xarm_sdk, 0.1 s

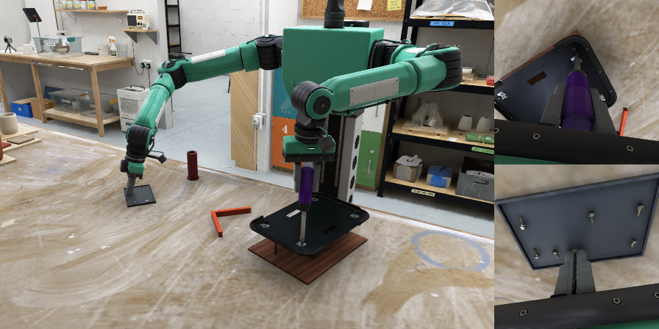R 651 -496 17, 21 -16 -96, 60 80 0, 2. L 736 198 246, -4 -2 -100, 56 -83 0, 29. Base. Camera 1539 510 650, -80 -47 -38, -51 86 1
right.set_servo_cartesian([651.3, -495.9, 17.2, 179.9, 15.3, 143.2])
right.set_gripper_position(15)
left.set_servo_cartesian([735.6, 197.7, 245.9, -179.8, 2.5, 34.1])
left.set_gripper_position(221)
base.move(0.0, 0.0, 0.0)

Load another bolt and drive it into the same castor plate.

right.set_servo_cartesian([651.4, -495.6, 15.8, 179.9, 15.2, 143.3])
right.set_gripper_position(29)
left.set_servo_cartesian([735.8, 197.7, 246.2, -179.8, 2.5, 34.1])
left.set_gripper_position(0)
base.move(0.0, 0.1, 0.0)
